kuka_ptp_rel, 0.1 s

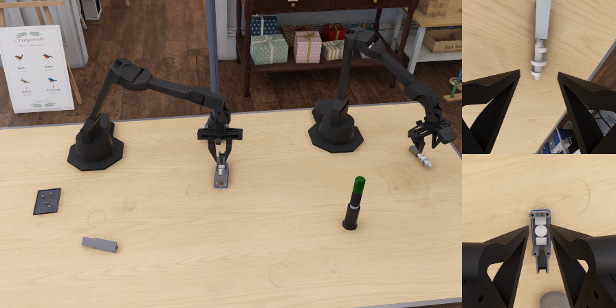R joints 71 29 71 -14 76 -97, 270 -6 108, 25 -1 -97, -14 -99 -2, 26. L joints -51 -2 123 -7 49 -35, 257 746 74, 3 18 -98, -23 96 17, 50. Camera 1480 -94 1152, -76 8 -64, 10 99 0

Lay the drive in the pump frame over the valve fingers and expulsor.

R: GRIP(26.7)
L: PTP_REL {A1 0.00, A2 -0.13, A3 0.20, A4 -0.13, A5 -0.12, A6 0.01}
L: GRIP(49.3)
